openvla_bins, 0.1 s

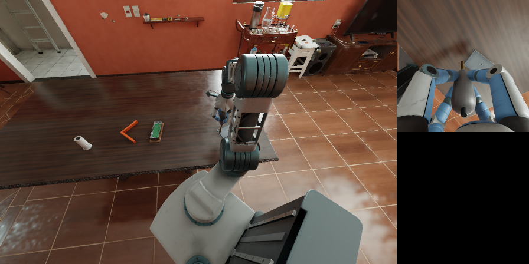R 135 -79 816, 0 59 81, 94 -28 20, 27, tips 0 -24 156, 24 0 157, 0 22 157, -23 0 157. Base. Head -48 53. Camera 796, 0 -60 -80

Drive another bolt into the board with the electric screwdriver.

117 128 128 127 114 110 20 128 128 128 128 128 128 128 128 128 128 128 128 128 128 128 128 128
